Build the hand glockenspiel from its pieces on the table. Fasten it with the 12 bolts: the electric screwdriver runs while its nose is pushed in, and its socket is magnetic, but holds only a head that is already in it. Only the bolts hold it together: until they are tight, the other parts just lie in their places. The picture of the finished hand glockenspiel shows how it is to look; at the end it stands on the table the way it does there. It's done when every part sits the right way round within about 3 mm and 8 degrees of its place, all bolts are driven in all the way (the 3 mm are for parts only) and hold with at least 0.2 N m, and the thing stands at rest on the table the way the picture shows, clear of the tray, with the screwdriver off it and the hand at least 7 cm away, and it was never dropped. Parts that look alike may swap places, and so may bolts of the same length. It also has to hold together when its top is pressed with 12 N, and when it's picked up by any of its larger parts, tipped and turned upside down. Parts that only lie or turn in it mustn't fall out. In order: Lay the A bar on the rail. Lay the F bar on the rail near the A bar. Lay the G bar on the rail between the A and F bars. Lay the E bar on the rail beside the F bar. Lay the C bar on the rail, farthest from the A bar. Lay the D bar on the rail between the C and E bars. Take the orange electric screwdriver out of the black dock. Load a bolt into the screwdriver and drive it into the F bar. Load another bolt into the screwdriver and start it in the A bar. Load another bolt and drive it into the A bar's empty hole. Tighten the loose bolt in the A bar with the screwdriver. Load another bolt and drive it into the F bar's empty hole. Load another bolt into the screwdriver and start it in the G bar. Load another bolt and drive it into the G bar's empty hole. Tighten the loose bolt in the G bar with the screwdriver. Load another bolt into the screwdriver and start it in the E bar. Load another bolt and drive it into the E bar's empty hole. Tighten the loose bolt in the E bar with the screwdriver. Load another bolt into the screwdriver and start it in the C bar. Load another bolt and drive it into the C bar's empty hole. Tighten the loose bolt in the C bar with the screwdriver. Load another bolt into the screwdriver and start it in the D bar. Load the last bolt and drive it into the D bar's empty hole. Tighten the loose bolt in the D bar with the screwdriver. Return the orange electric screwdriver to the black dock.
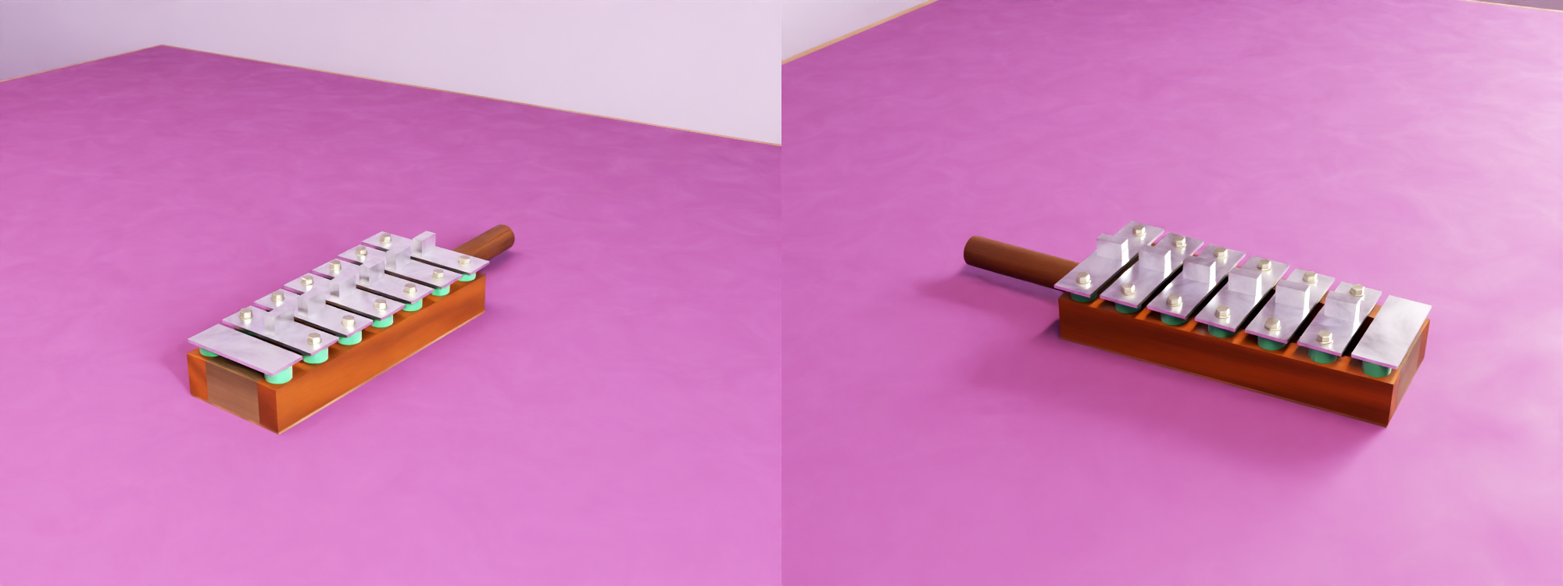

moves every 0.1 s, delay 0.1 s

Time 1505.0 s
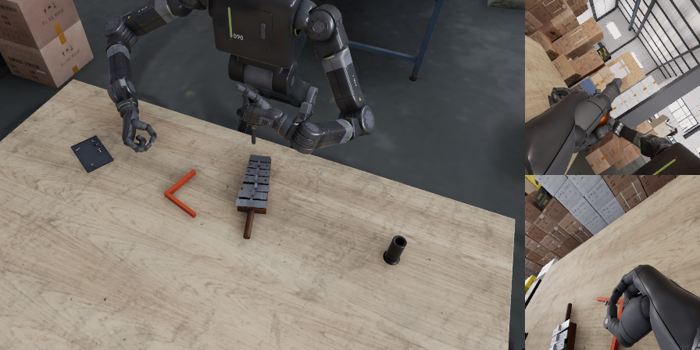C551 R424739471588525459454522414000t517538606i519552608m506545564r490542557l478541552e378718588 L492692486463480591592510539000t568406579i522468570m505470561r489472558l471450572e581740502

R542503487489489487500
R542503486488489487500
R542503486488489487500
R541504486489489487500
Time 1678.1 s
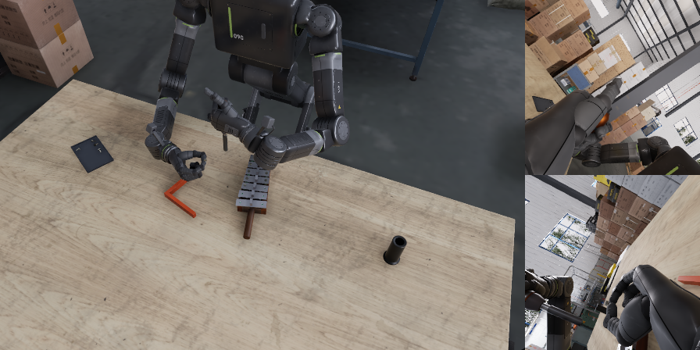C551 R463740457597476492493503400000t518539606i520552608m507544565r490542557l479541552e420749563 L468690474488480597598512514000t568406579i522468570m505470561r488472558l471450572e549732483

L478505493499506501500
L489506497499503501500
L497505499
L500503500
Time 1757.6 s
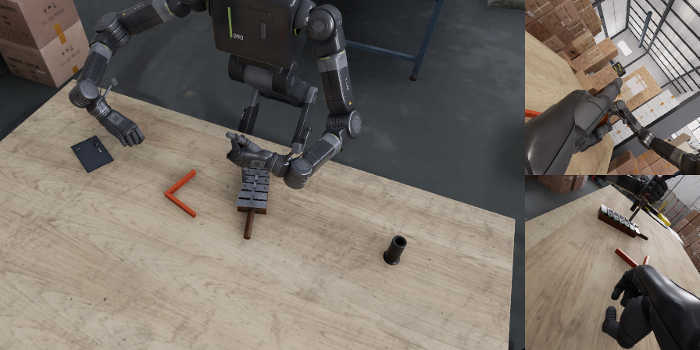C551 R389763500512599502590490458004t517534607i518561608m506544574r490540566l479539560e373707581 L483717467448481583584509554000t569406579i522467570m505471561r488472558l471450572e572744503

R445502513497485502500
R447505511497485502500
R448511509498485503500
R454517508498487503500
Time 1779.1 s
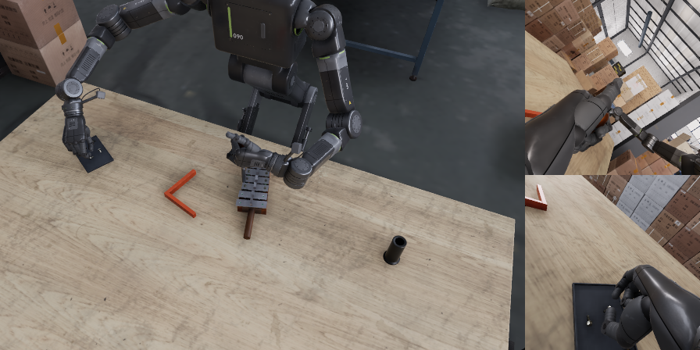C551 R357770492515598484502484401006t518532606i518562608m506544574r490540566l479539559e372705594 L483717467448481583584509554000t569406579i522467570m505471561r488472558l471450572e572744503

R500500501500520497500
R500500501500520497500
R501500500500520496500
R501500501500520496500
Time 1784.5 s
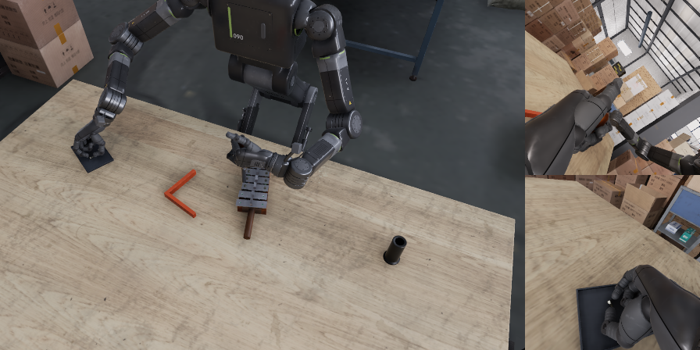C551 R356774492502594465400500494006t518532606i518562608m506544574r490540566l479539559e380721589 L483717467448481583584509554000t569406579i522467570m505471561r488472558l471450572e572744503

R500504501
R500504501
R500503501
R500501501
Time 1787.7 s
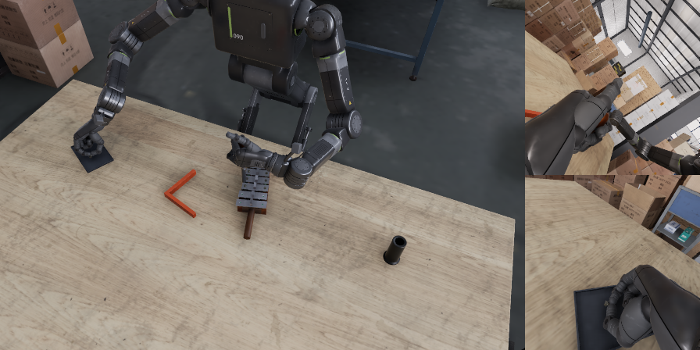C551 R356773492502594465400500495000t518537606i520551608m506545565r490542557l478541552e380721589 L483717467448481583584509554000t569406579i522467570m505471561r488472558l471450572e572744503

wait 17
L501498501
R502495500 L502494502
R505491499499499499500 L503489504499501500500
R510484497496497497500 L506479507499503500500
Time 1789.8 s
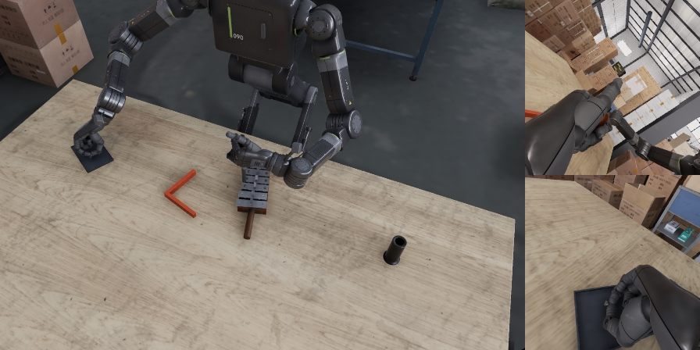C551 R356773492502594465400500494000t518537606i520551608m506545565r490542557l478541552e379720589 L483716468448481583584509554000t569406579i522467570m505471561r488472558l471450572e573744503

R516479496494495495500 L508470511499504500500
R523475494492492492500 L511462516499505500500
R529474493490490490500 L513459519499506500500e516489493
R532475492489489488500 L516460524500506500500
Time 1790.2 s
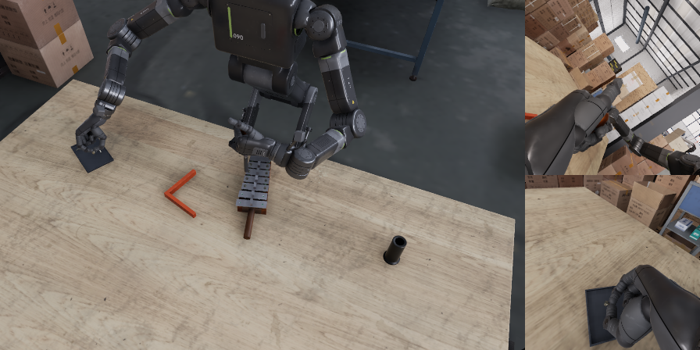C551 R364764489513590458401508486000t518537606i520551608m506545565r490542557l478541552e378717594 L486704473453481586587510549000t569406579i522467570m505471561r488472558l471450572e577740500

R532476491489488488500 L519465528500506500500
R532476489488488488500e495490510 L521475529500506500500
R531476489488488488500 L520485526499505500500
R530476490488488488500 L516494520499504500500
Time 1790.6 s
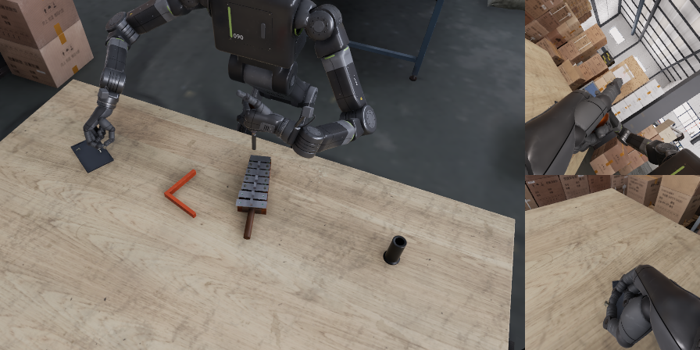C551 R378754485535578448407520468000t518537606i520551608m506545565r490542557l478541552e376714597 L494692484460481590590510542000t569406579i522467570m505471561r488472558l471450572e585738502

R531475490488488488500 L511497514
R532477491488488488500 L506499507500502500500
R535477490488488488500
R535482490488488488500
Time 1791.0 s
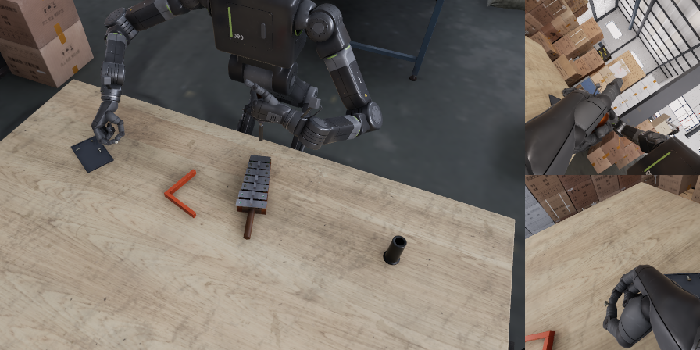C551 R391744481556561444419527449000t518537606i520551608m506545565r490542557l478541552e376713599 L498691489463482591592510539000t569406579i522467570m505471561r488472558l471450572e587738504

R536486488488488488500
R537493487488488488500
R538499486488488488500
R540504486488488488500
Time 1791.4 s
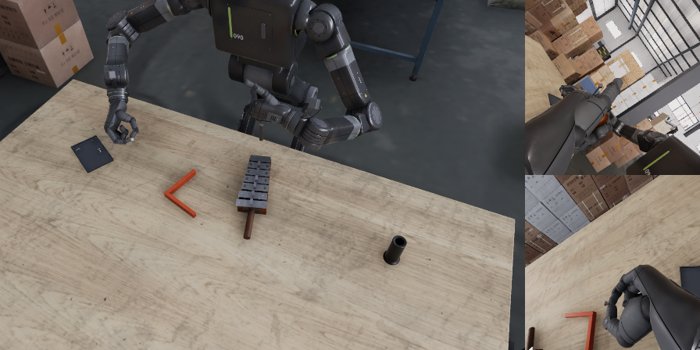C551 R407739476574541446434530431000t518537606i520551608m506545565r490542557l478541552e378717596 L498691489464481591592510539000t569406579i522467570m505471561r488472558l471450572e587738504

R541504486489488489500e509516484
R541505487489488489500
R538505487488489488500 L501499500
R538505486488489488500
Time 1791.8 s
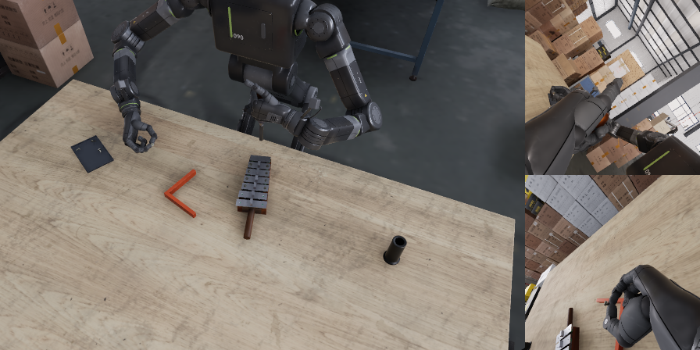C551 R424740470587520455451527417000t518537606i520551608m506545565r490542557l478541552e383725589 L498691488464481591592510539000t569406579i522467570m505471561r488472558l471450572e587738504

R539503485488488489500
R541501485488488489500
R542501485488488488500
R543502485488489488500
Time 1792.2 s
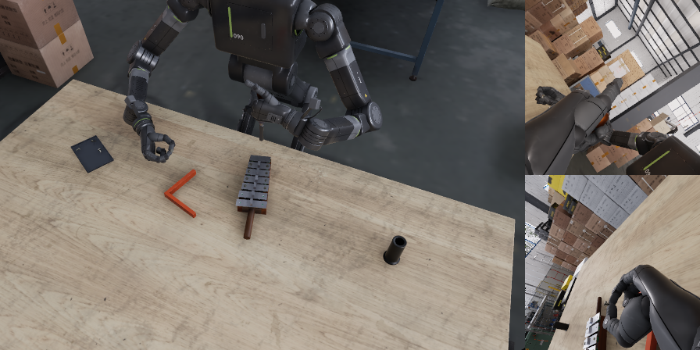C551 R440740464595498469470519407000t518537606i520551608m506545565r490542557l478541552e400742579 L498691488464481591592510539000t569406579i522467570m505471561r488472558l471450572e587738504

R542502486488489489500
R540502488489489489500t501504499
R535502490490490491500
R525502493493493493500
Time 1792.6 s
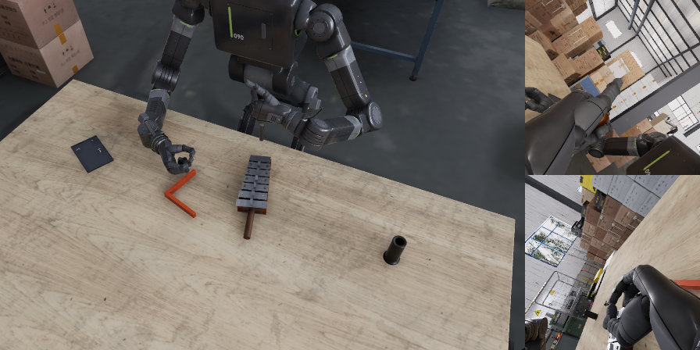C551 R457741459597479486487507401000t518537606i520551608m506545565r490542557l478541552e419749567 L498691488464481591592510539000t569406579i522467570m505471561r488472558l471450572e587738504

R517502495495496496500t501504498
R507501498498498498500
hold
hold
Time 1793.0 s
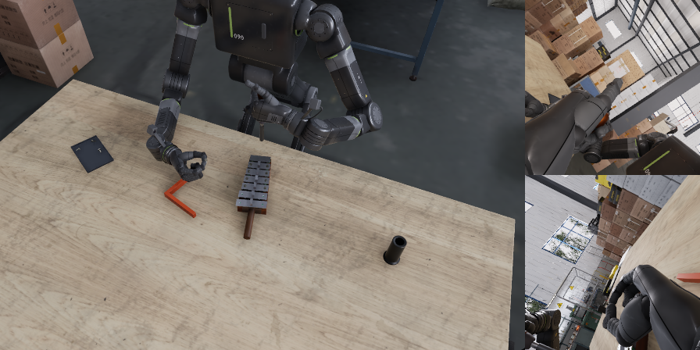C551 R463742458596473493493502400000t519538607i520551608m506545565r490542557l478541552e424750563 L499691488464481591592510539000t569406579i522467570m505471561r488472558l471450572e587738504

hold
hold
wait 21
Ri500497498
hold
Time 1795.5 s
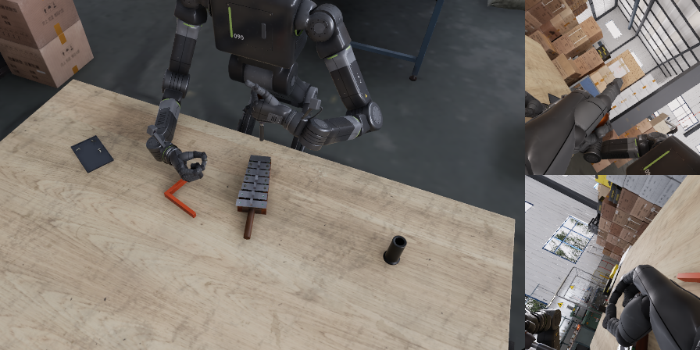C551 R463742458596473493493502400000t519537607i519551608m506545565r490542557l478541552e423750563 L498691488464481591592510539000t569406579i522467570m505471561r488472558l471450572e587738504

Rt500504497
hold
hold
hold
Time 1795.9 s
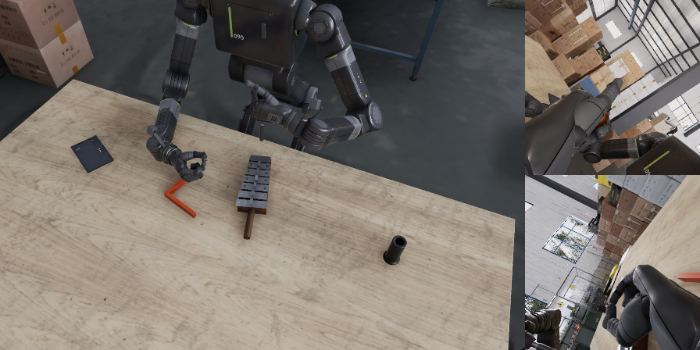C551 R463741458596473493493502400000t519537606i519551608m506545565r490542557l478541552e423750563 L498691488464481591592510539000t569406579i522467570m505471561r488472558l471450572e587738504

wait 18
Rt500505497
hold
hold
hold
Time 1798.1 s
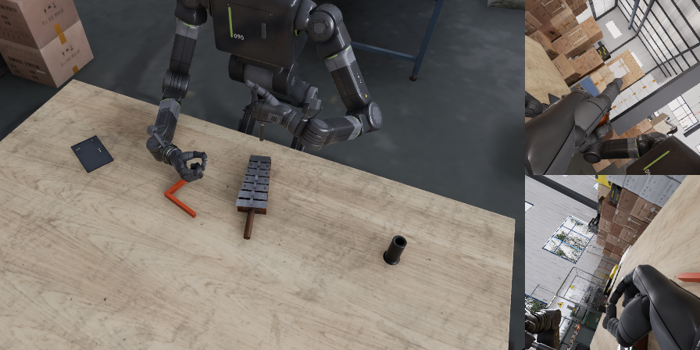C551 R463741458596473493493502400000t519537606i519551608m506545565r490542557l478541552e423750563 L498691488464481591592510539000t569406579i522467570m505471561r488472558l471450572e587738504

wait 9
L498498500
L495498499
L490498497
L481497493500500500500
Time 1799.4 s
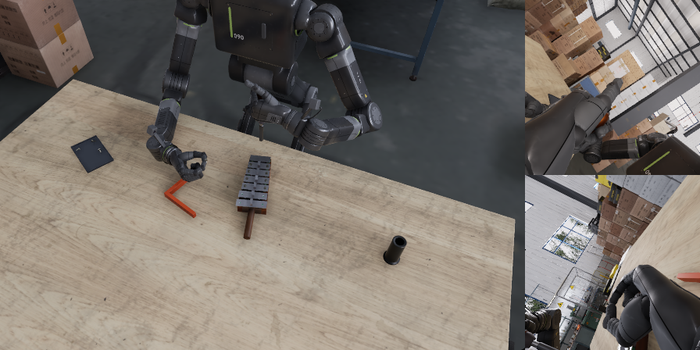C551 R463741458596473493493502400000t518537606i519551608m506545565r490542557l478541552e423750563 L497691487464481591592510539000t569406579i522467570m505471561r488472558l471450572e586738503

L472496489501500500500
Ri501497499 L462495483502500500500
L457496479502499500500
L454496477502499500500
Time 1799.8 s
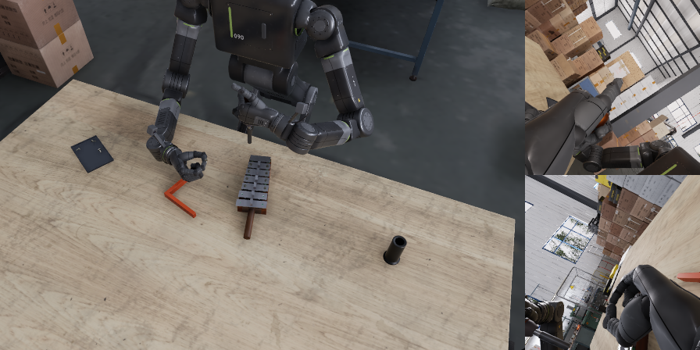C551 R463741458596473493493502400000t518538606i519551608m506545565r490542557l478541552e423750563 L485689482464479591592509538000t569406579i522467570m505471561r488472558l471450572e573738495

Ri500497498 L453498477502499500500
L454498479
L456499481501499500500
L464502486502499500500
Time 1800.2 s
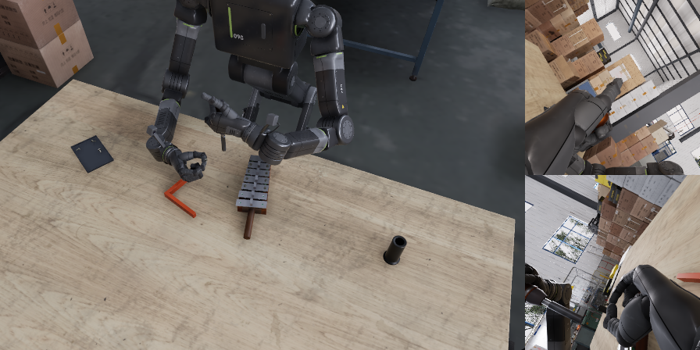C551 R463742458596473493493502400000t518538606i519551608m506545565r490542557l478541552e423750563 L466689472464476590592509539000t569406579i522467570m505471561r488472558l471450572e555736487

L474505490
L486507495
L494507498
L499505500
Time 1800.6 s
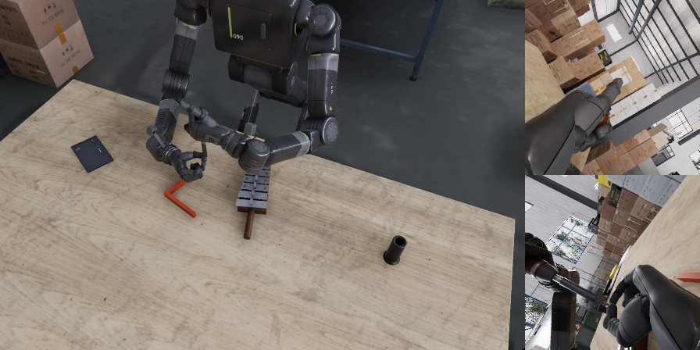C551 R463742458596473493493502400000t518538606i519551608m506545565r490542557l478541552e423750563 L457692468464474590592508539000t569406579i522467570m505471561r488472558l471450572e549735486

L500502501
hold
hold
hold
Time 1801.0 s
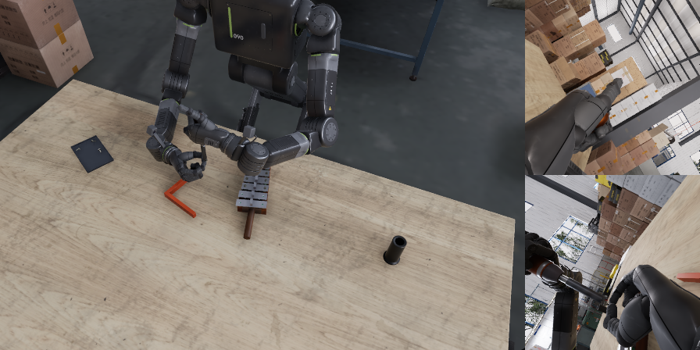C551 R463742458596473493493502400000t518538606i519551608m506545565r490542557l478541552e423750563 L456693468463474589591508540000t569406579i522467570m505471561r488472558l471450572e549736486

L501499501
Ri501496498
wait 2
Rt500504498
hold
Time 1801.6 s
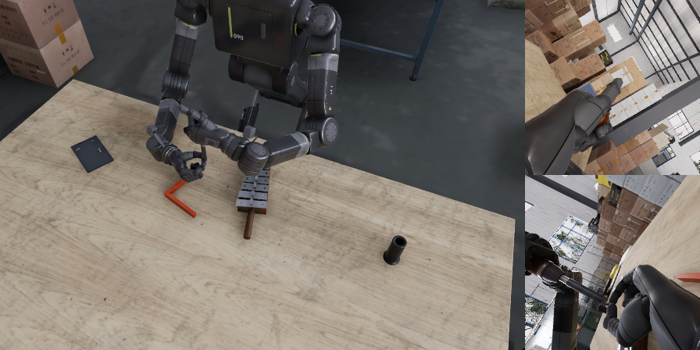C551 R463742458596473493493502400000t518538606i520551608m506545565r490542557l478541552e423750563 L457693468463474589591508540000t569406579i522467570m505471561r488472558l471450572e549736487

hold
hold
hold
Rt501504498
hold
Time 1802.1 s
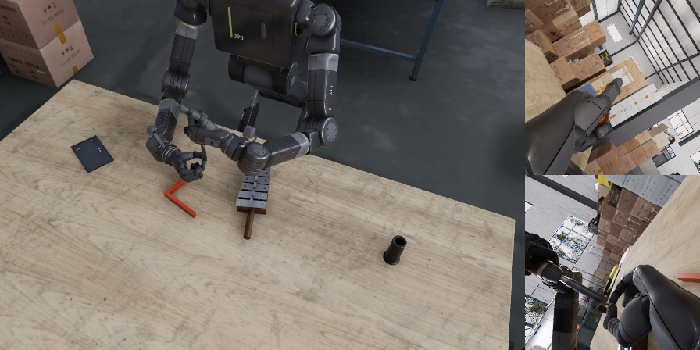C551 R463742458596473493493502400000t518538606i520551608m506545565r490542557l478541552e423750563 L457693468463474589591508540000t569406579i522467570m505471561r488472558l471450572e549736487

hold
hold
hold
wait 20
R500498501502503498500
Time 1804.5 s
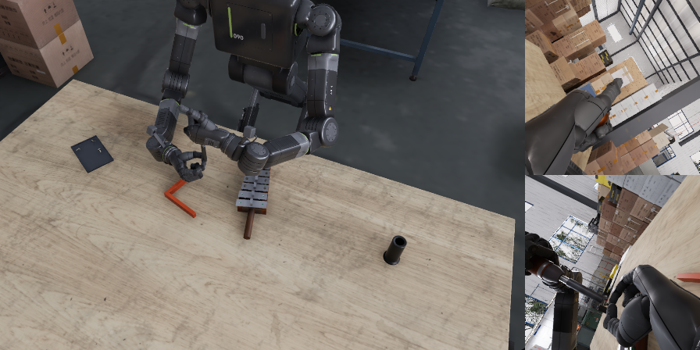C551 R463742458596473493493502400000t518538606i520551608m506545565r490542557l478541552e423750563 L457693468463474589591508540000t569406579i522467570m505471561r488472558l471450572e549736487

R500498501505508495500i500496497
R500498502507511493500
R501498503508511492500
R501498502506508494500
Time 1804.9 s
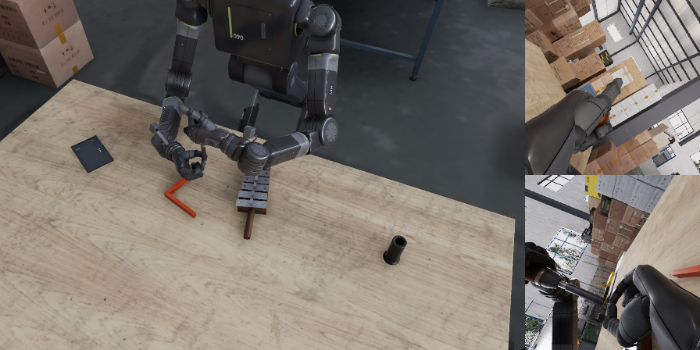C551 R463741457592467478481511402000t518538606i519551608m506545565r490542557l478541552e426753570 L457693468463474589591508540000t569406579i522467570m505471561r488472558l471450572e549736487

hold
R500498500
hold
R500497501500503501500e498500504
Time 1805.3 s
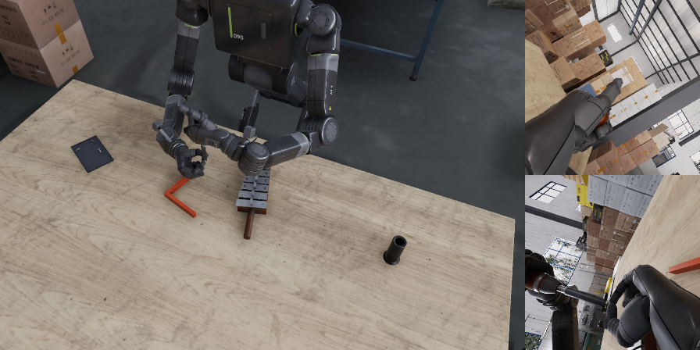C551 R463740457590465474478515404000t518538606i519551608m506545565r490542557l478541552e427753572 L457693468463474589591508540000t569406579i522467570m505471561r488472558l471450572e549736487

R501498502500507501500
R501498503500509501500
R500498503499509501500
R499497501499503500500
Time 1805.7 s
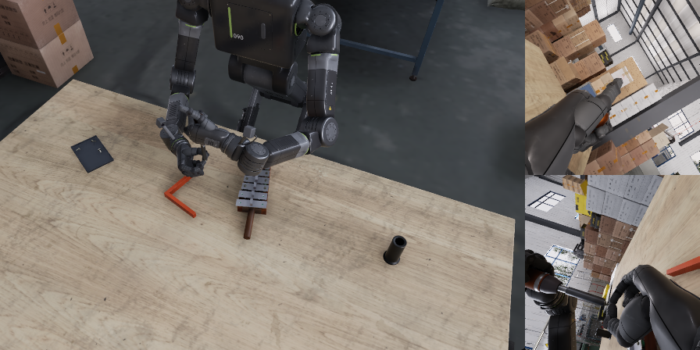C551 R462740457587466465468514406000t518538606i519551608m506545565r490542557l478541552e429754576 L457693468463474589591508540000t569406579i522467570m505471561r488472558l471450572e549736487

R500498500500494499500
R500498499500487499500
R500500499500484499500
R499499499500485499500
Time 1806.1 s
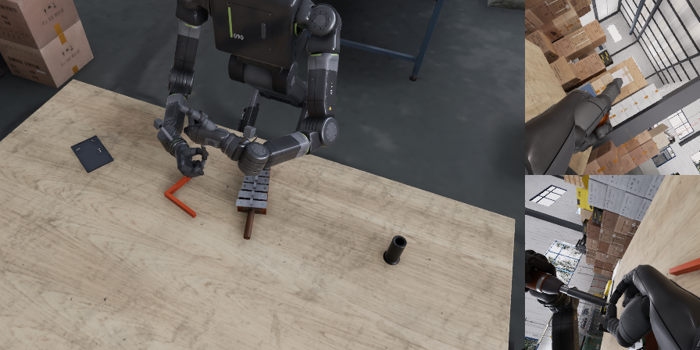C551 R463740457591465477481514403000t518538606i519551608m506545565r490542557l478541552e425752570 L457693468463474589591508540000t569406579i522467570m505471561r488472558l471450572e549736487

R500499499501489499500
R501499500500498500500
R501499501500507501500t501504498
R501499502500512501500
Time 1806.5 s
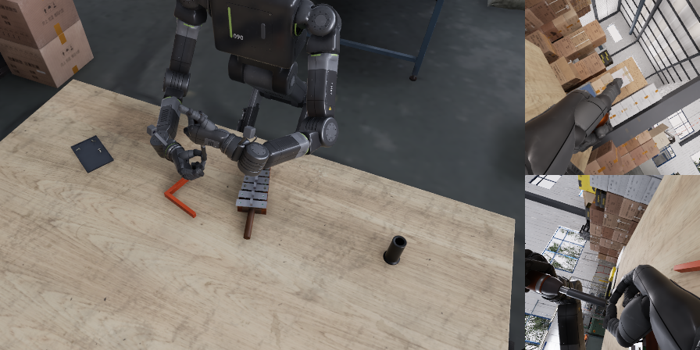C551 R463740457592465481486515402000t518538606i519551608m506545565r490542557l478541552e424752568 L457693468463474589591508540000t569406579i522467570m505471561r488472558l471450572e549736487

R501499503500513501500e508506517
R500499502
R499499501500500500500
R499499500500496500500
